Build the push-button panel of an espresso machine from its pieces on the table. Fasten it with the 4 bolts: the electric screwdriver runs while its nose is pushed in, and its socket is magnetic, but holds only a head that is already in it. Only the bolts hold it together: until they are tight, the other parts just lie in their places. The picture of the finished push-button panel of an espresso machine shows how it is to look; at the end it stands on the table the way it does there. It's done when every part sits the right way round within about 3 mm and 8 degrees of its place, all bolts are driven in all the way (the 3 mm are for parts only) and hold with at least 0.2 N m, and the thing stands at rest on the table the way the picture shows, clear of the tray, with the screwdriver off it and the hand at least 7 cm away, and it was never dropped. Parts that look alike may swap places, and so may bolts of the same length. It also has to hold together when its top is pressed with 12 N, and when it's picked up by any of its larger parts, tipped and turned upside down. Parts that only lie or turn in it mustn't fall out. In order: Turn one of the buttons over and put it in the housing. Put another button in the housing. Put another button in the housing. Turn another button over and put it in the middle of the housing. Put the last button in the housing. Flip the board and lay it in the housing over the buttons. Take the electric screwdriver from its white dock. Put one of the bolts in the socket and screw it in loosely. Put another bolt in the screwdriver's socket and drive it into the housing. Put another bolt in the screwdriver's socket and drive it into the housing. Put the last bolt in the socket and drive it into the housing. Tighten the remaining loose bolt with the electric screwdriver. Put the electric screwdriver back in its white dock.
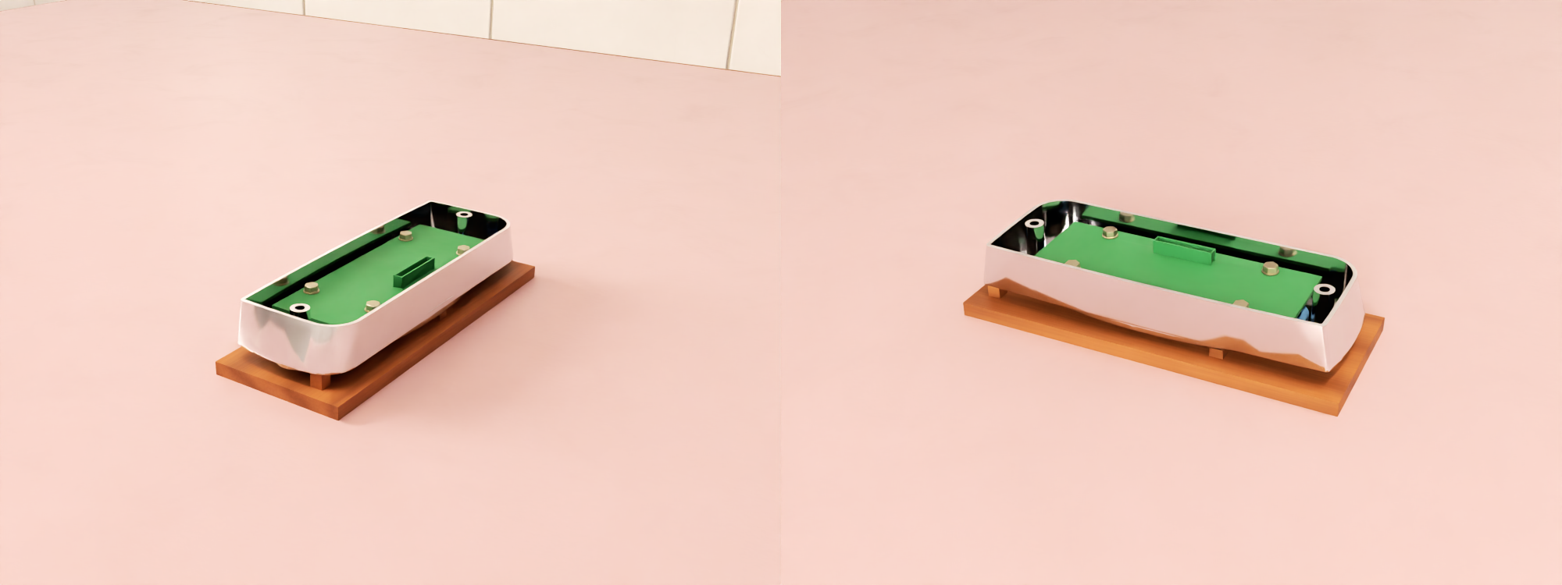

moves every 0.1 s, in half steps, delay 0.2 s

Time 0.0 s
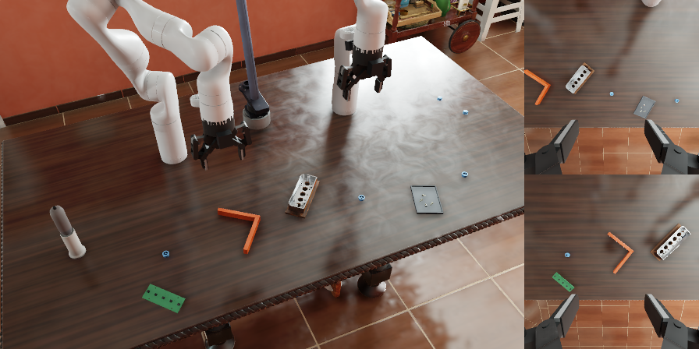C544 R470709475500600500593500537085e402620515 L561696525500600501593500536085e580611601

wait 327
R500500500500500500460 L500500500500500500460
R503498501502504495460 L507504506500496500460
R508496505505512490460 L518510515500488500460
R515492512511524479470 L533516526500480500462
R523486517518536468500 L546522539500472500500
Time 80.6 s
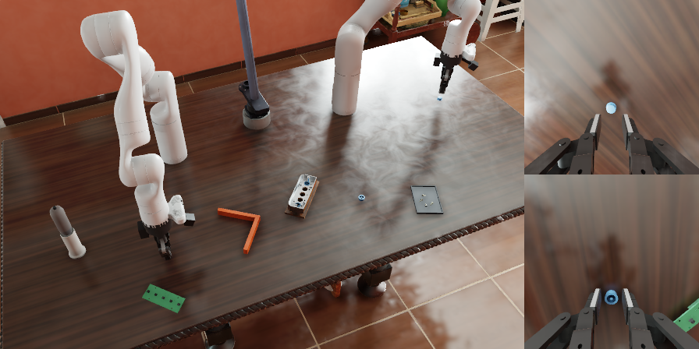C544 R423778459500600500526500404030e412631499 L658771636499600499467499405030e622623616

hold
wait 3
R500500500500502500482
hold
hold
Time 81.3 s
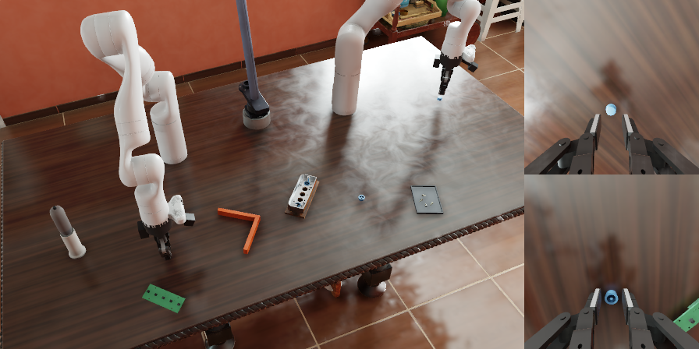C544 R423778459500600500526500404030e412631499 L658771636500600499467499405030e623624616

hold
hold
R500500500500500500494
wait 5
R500498500
R500488500
R500472500
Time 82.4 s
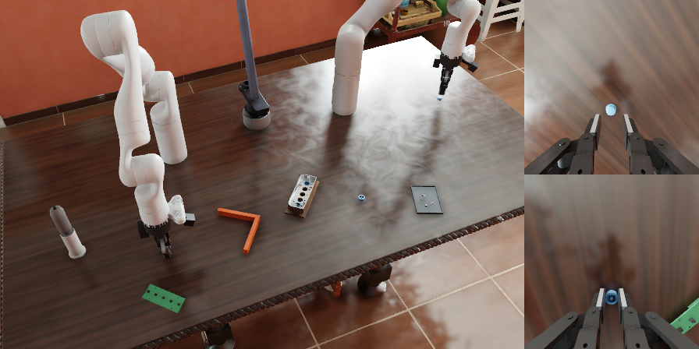C544 R423778459500600500525500403017e412631499 L658771636500600499467499405030e623624616

R508460505500496500500
R523456515501492502500
R550466526501486502500e534476534
R574482539500478500500
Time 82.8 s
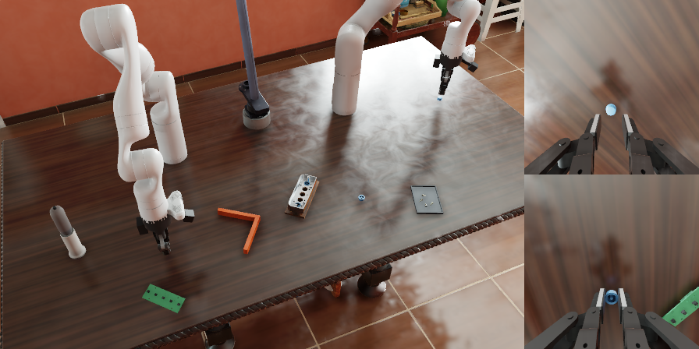C544 R423773460500600500526500404017e411628503 L658771636500600499467499405030e623624616

R587492547500474500500
R591492546500474500500
R596492548500474500500
R597494550500472500500
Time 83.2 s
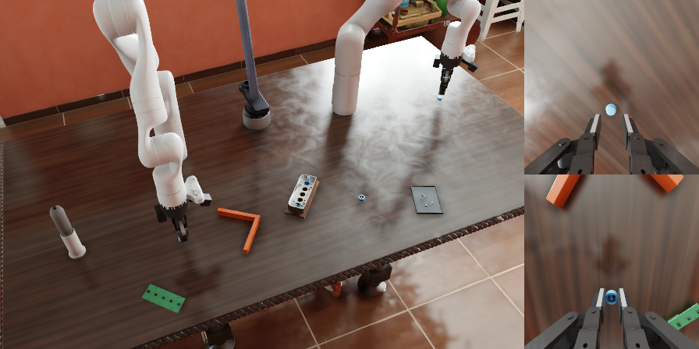C544 R437768467500600500540500408017e419624509 L658771636500600499467499405030e623624616

R599490549500472500500
R598490552500472500500
R599490549500472500500
R596492548500474500500
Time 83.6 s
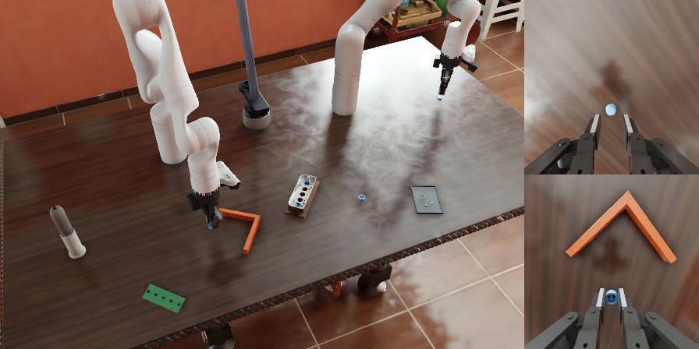C544 R458767477500600500557500418017e429622513 L658771636500600499467499405030e623624616

R596492548502474499500
R594492549500472500500e551506518
R594490549500472500500
R593490551500472500500
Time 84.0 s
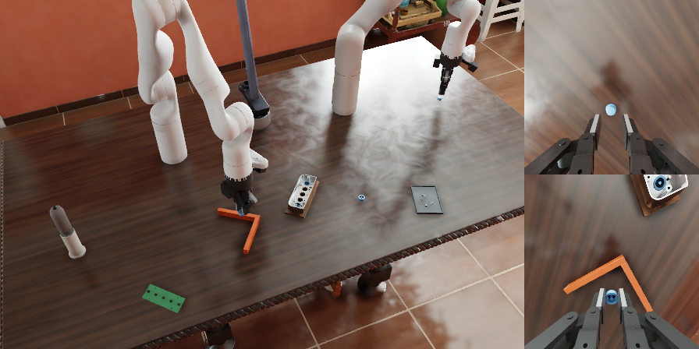C544 R479765487499600500572500431017e439623516 L658771636500600499467499405030e623624616

R593490551500474500500
R595492550500474500500
R594494549500474500500
R585500546500476500500
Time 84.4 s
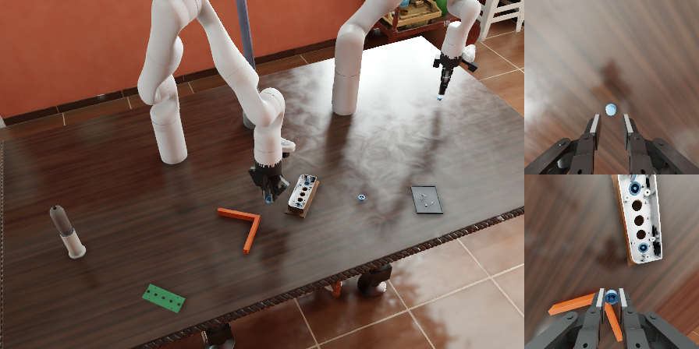C544 R499763498499600500585500447017e450625520 L658771636500600499467499405030e623624616

R564514536499480498500
R541534524499488498500
R521542510
R510536503500498500500
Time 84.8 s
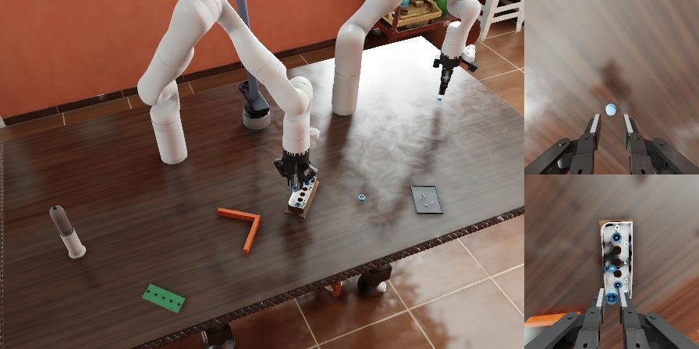C544 R517763507499600499593501463017e460629521 L658771636500600499467499405030e623624616

R501520497
R500508500
hold
hold
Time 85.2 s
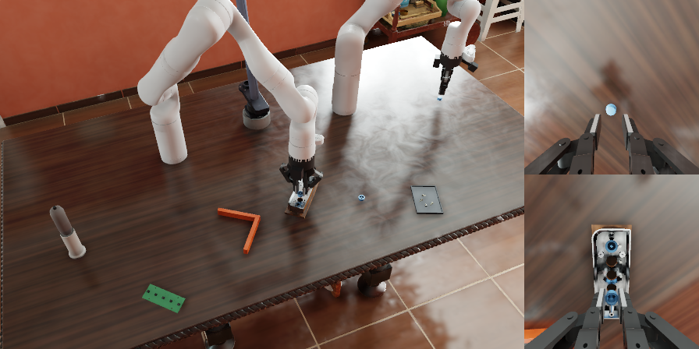C544 R520770508499600500594501465017e466634519 L658771636500600499467499405030e623624616

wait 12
R500502500
R500504500
R498508501
R500510500
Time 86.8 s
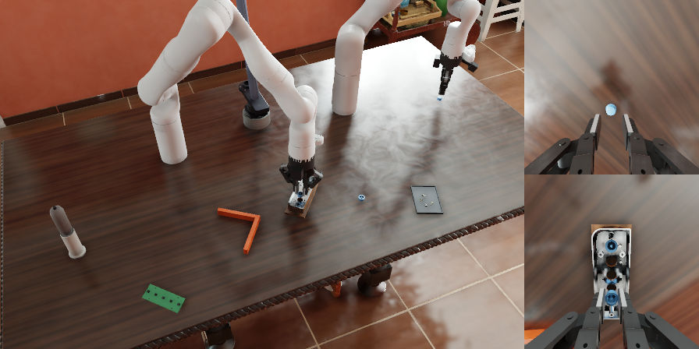C544 R520770508499600500594500465017e466634519 L658771636500600499467499405030e623624616

R500510500
R500510500
R500510500
R500510500
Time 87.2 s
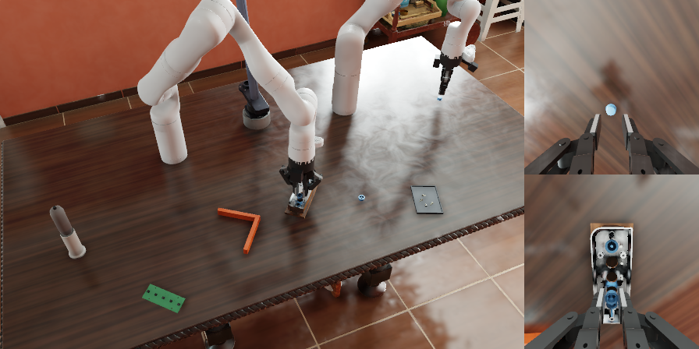C544 R520772508499600500594500465017e466635519 L658771636500600499467499405030e623624616

R500510500
R500510500
R500508500
hold
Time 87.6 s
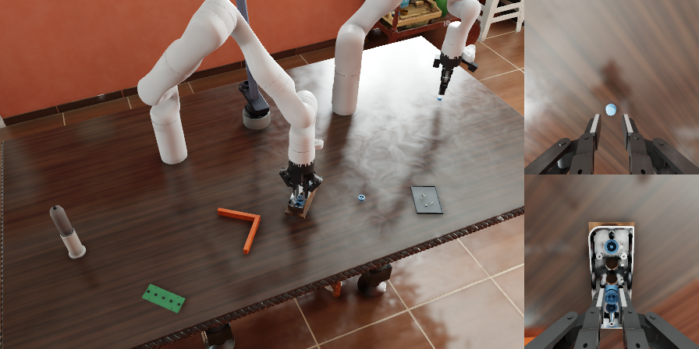C544 R520775508499600500594501465017e468636518 L658771636500600499467499405030e623624616

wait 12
R500502500502500499515
R500502500502500499503
R500504500500500500500
hold
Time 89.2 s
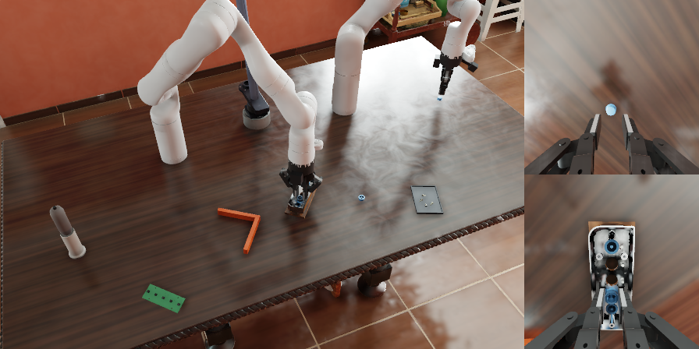C544 R520775508500600500594500465017e468636518 L658771636500600499467499405030e623624616

hold
hold
hold
hold
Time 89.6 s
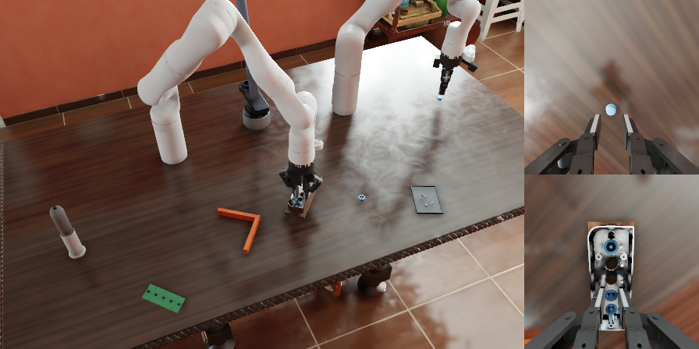C544 R520775508500600500594500465020e468636518 L658771636500600499467499405030e623624616

hold
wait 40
R500498500 L500504500
R500486500 L498516501
R500466500 L496528501
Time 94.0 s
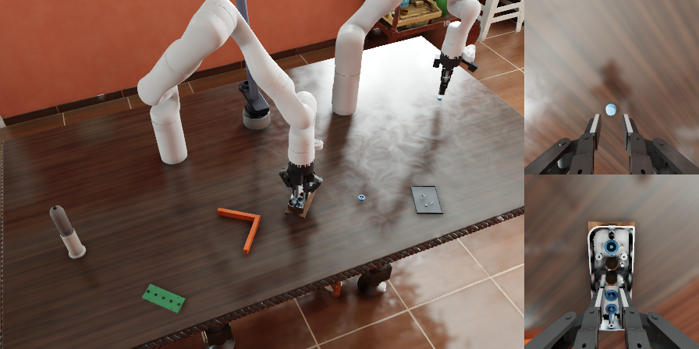C544 R520775508500600500594500465020e468636518 L658771636500600499467499405030e623624616

R499438496502504495500e460464513 L496532501
R493420494506508487500 L498528501
R485412488512516474500 L500518500
R479416489519520465514 L502508499
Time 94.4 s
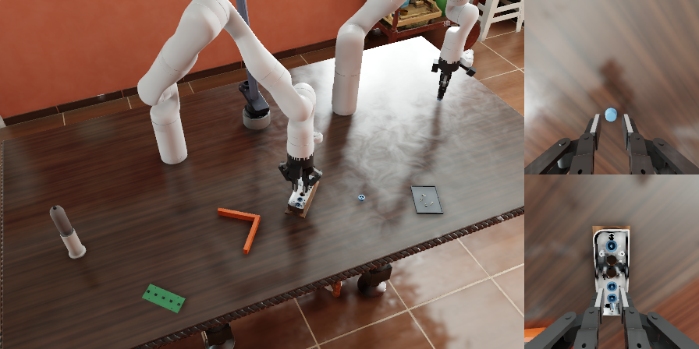C544 R520766508502600501593498464021e464632520 L657777636499600500467499405030e627626617

R478424487522522462500
R479434490523520464500
R479438490524520466500 L500500500
R481440490524520466500
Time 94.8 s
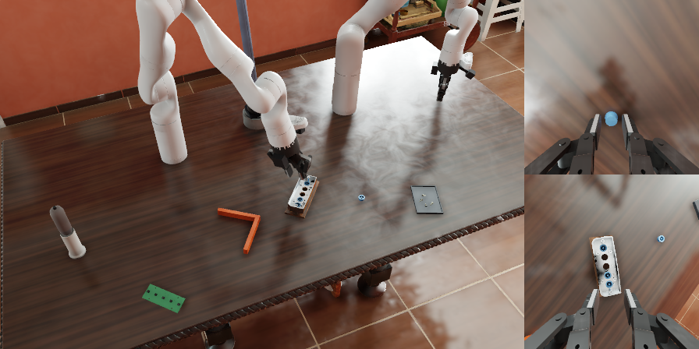C544 R515749506527596510585482450035e439622518 L657779636499600499467499405030e629628618

R481440490526518467500
R481440488528516466500
R482436485532518465500
R480430486536518464500e384536462
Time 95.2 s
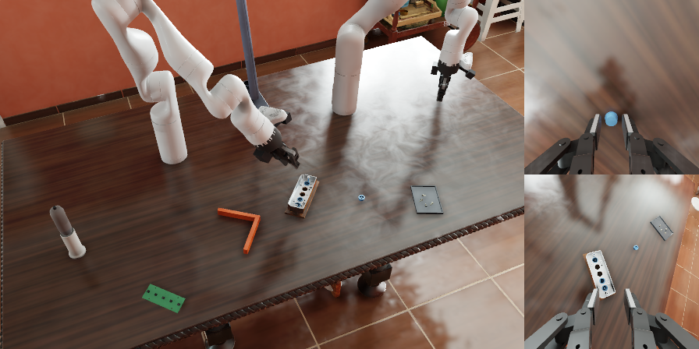C544 R511736504551584520571473435035e416620514 L657779636499600499467499405030e629628618

R477424485539518460500
R475416484544516456500
R472410482549516452500
R470406481551514452500
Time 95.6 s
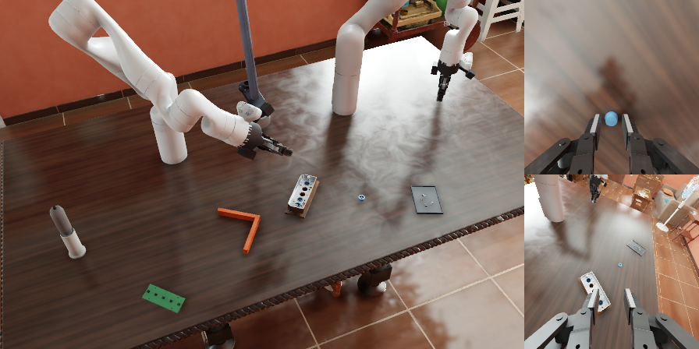C544 R507721501573561529554474420035e392626508 L657779636499600499467499405030e629628618

R469406484551510454500
R470412483549506459500e415596461
R475426484542504463500
R483446487531502474500
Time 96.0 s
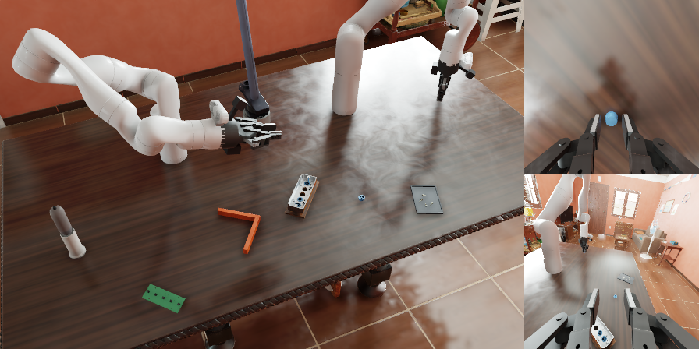C544 R501701498590523536539489409035e367644500 L657779636499600499467499405030e629628618

R491468493519500482500
R497486497
R499496498503500497500
hold
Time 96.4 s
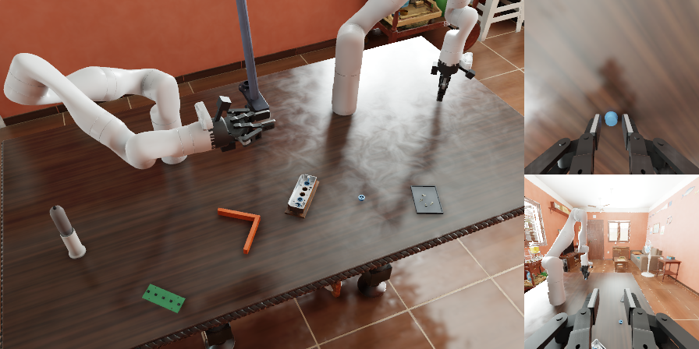C544 R498691496593501537537500407035e357657495 L657779636500600499467499405030e629628618

R500500500
hold
hold
L500500500500500500481
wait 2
